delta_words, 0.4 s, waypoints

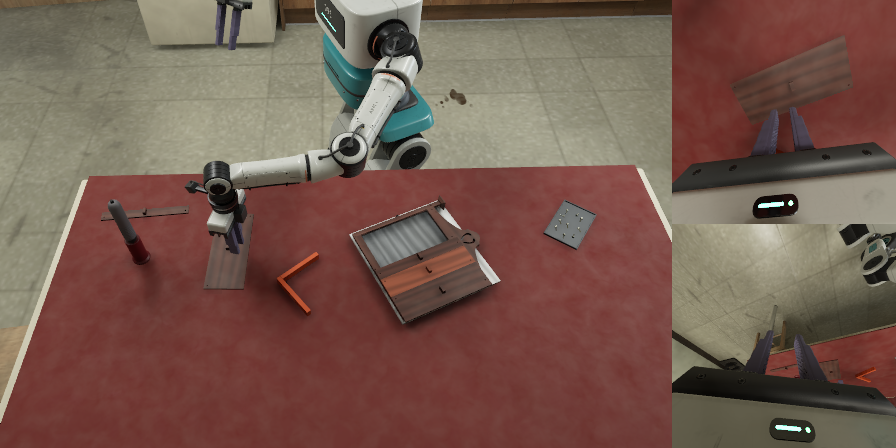R -359 994 1479, -23 90 -36, 85 0 -53, 40. L -280 1162 834, 1 100 0, 24 -1 97, 22. Base. Camera 1235, -1 79 61, 100 2 0

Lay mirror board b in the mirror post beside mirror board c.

R right 0 L left 34 down 17 away 33 ccw 13 B500500500
